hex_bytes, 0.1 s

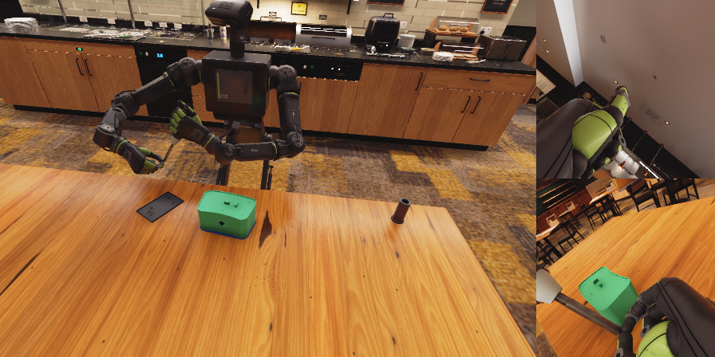R -346 571 842, 82 47 32, 33 5 -94, 0, tips 18 39 106, 19 52 108, 7 45 63, -10 43 56, -22 41 51. L -291 393 917, -64 -32 70, 47 55 69, 0, tips 54 -100 78, 21 -43 77, 5 -39 75, -11 -38 75, -29 -48 79. Base. Camera 748, 3 59 80, 100 -5 0

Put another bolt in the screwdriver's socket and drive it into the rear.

80580580A80588D7A9FFF800800800800800800800800800800800800800800800800800800800800800FFF800800800800800800800800800800800800800800800800800800
